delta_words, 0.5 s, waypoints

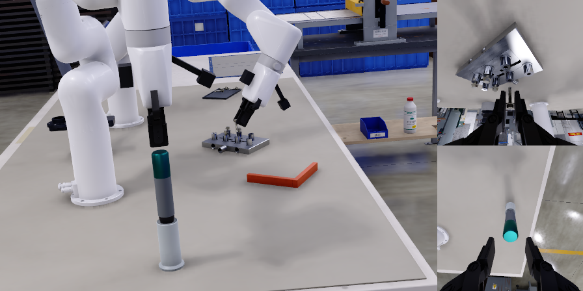R -131 323 1148, 0 100 0, 12 0 -99, 50. L 32 497 1838, -53 83 -15, 27 -1 -96, 13. Camera 588, -2 30 95, 100 7 0

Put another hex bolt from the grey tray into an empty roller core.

R right 1 L right 1 down 12 away 1 tipnear 1 close 13
